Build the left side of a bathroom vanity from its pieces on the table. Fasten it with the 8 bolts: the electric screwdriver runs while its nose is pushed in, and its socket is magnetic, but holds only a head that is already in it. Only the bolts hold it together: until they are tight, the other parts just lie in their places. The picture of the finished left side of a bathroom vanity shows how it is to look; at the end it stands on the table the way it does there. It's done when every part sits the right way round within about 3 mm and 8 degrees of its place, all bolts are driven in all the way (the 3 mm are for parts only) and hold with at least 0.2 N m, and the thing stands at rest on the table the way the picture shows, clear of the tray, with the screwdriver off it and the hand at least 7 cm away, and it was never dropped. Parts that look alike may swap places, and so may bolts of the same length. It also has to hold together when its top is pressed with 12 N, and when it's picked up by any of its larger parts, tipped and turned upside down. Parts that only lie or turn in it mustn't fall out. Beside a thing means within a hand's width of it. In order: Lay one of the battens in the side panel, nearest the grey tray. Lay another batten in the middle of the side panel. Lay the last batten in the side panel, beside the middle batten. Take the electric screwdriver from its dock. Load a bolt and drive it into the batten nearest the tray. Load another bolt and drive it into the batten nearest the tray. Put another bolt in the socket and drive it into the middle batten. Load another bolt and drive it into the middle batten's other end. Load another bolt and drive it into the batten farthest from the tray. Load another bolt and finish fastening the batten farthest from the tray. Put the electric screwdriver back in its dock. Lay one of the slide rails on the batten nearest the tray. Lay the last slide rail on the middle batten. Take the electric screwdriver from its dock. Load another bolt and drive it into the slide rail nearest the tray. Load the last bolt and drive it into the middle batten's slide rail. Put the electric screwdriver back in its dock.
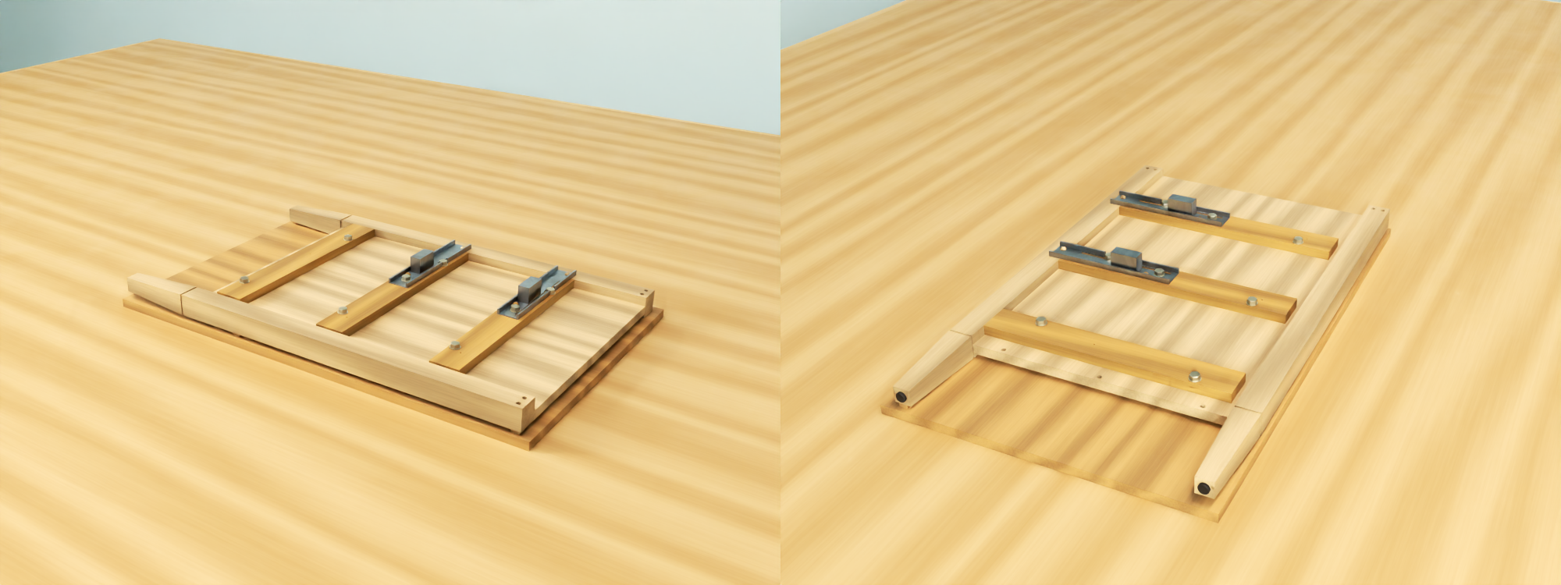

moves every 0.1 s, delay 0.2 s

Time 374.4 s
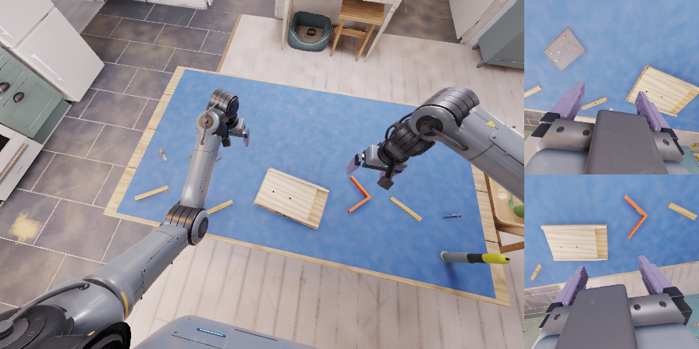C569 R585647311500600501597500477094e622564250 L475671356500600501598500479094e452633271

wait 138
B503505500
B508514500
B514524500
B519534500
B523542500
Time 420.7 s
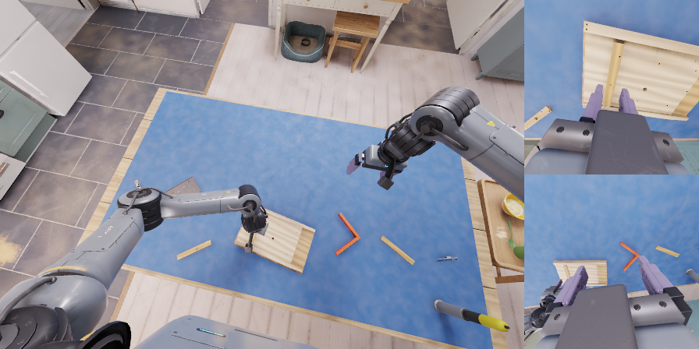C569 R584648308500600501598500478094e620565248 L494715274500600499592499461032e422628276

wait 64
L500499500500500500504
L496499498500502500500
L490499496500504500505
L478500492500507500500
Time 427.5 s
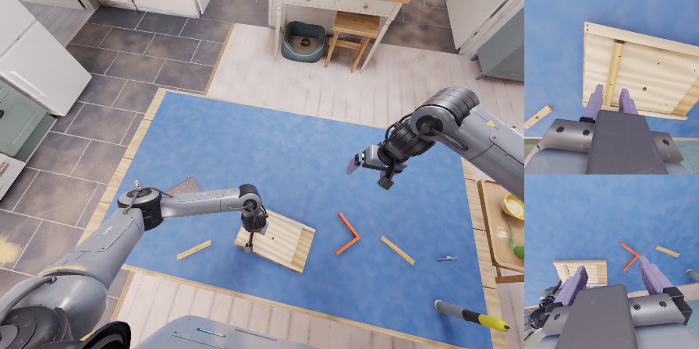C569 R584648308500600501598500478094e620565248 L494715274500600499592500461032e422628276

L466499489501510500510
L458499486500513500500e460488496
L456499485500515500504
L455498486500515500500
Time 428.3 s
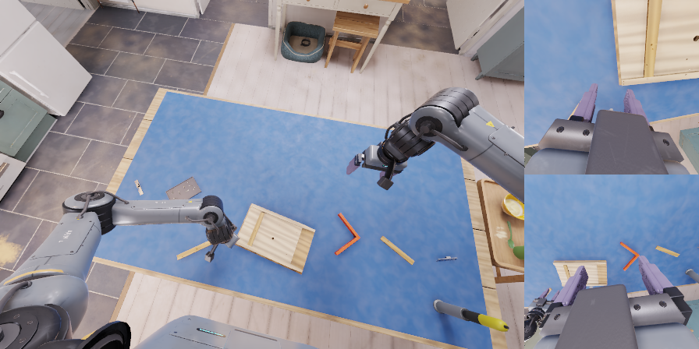C569 R584649308500600501598500478094e620565248 L465714264500600500574500433050e394620271

L456498486500514500503e462472484
L456498486500514500500
L458498488500514499500
L466499489500511499500
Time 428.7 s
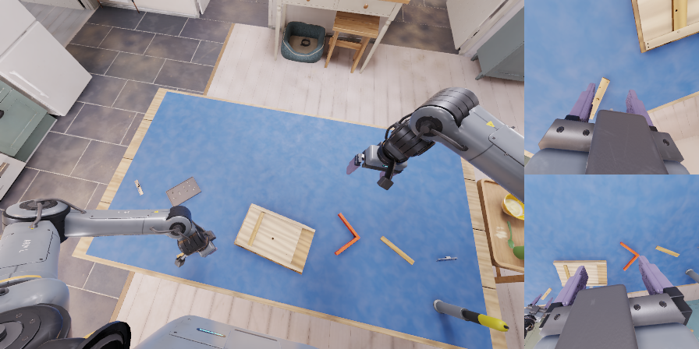C569 R584649308500600501598500478094e620565248 L445713258500600501557500418058e376609264

L477500494500508500500
L489500497500505500500
L496500499500501500505
L499500499500500500500
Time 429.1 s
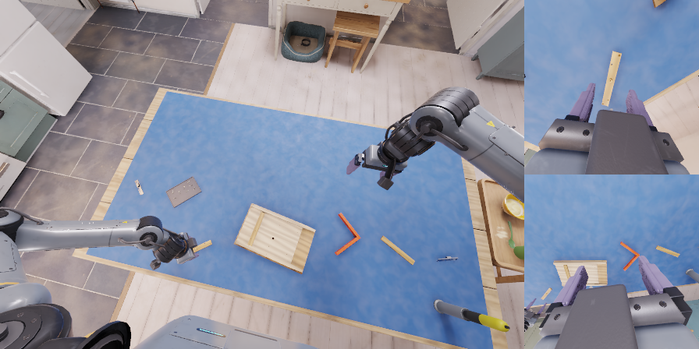C569 R584648308500600501598500478094e620565248 L430713254501600501542500409058e365599257

hold
hold
L500500500500500500497
hold
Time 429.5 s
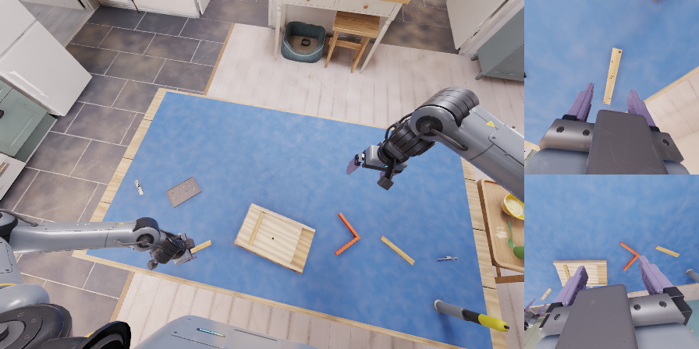C569 R584648308500600501598500478094e620565248 L429712253501600501541500409063e364598256

hold
L500500500500500500507
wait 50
L501501500500500500494
L503505502
L507510504500500500481
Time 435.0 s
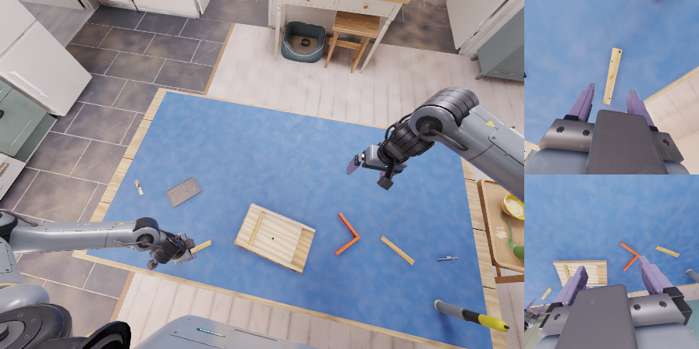C569 R584648308500600501598500478094e620565248 L429713253501600501541500409060e364598256

L513517506
L518523508500500500479
L517524507
L511522505e516516508
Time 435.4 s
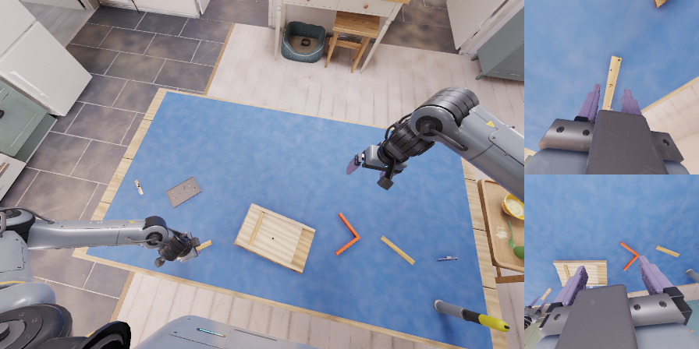C569 R584648308500600501598500478094e620565248 L433719255501600501541500409035e368602258

L505520502
L502518501
L500514499
L499509500
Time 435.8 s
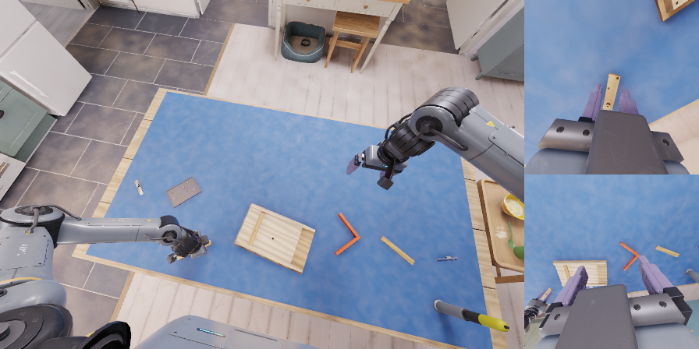C569 R584648308500600501598500478094e620565248 L437728257501600501541500409034e375610261

hold
hold
L499500500500500500466
hold
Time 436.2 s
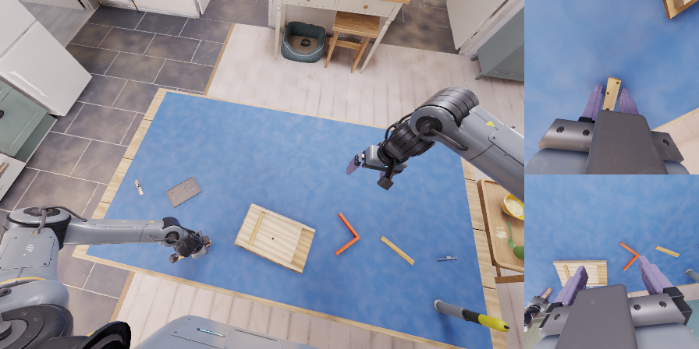C569 R584648308500600501598500478094e620565248 L437732257501600501541500409034e376612261

hold
hold
hold
hold
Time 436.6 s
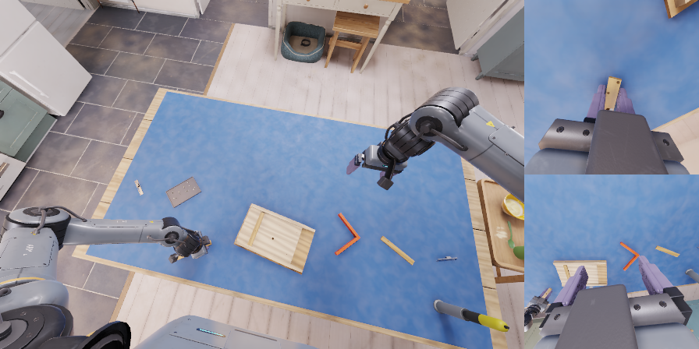C569 R584648308500600501598500478094e620565248 L437732257501600501541500409021e376612261

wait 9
R497501500501498501500 L500498500
R492503499502495504500e504496496 L500493500
R484506498504489507492e507492492 L501486500
R474510498508483511500e510495487 L502479501500501499500
